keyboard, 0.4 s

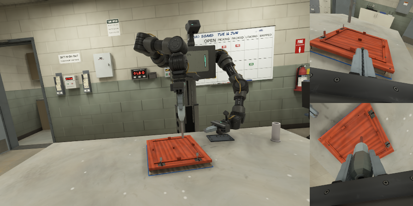R 118 143 712, 0 100 -1, -27 -1 -96, 34. L 280 329 824, -95 7 -30, -30 0 95, 2. Base. Camera 428, -1 16 99, 100 9 0

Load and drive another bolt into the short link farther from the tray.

R> d68 r13 w47 x10
